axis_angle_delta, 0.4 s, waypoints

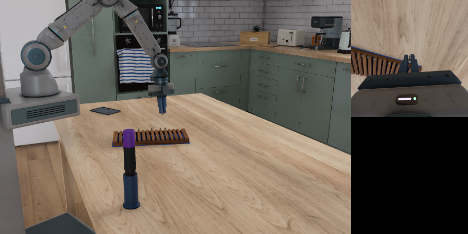R 506 -265 88, -1 -9 -100, 98 -21 1, 6. Base. Camera -593 -1488 513, 67 69 -27, 72 -69 0

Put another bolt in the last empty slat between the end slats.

position: -0.2 -8.6 -1.9; rotation: -0.35 0.15 -0.93 22.4; gripper: 0.0
base: 0.0 0.0 0.0
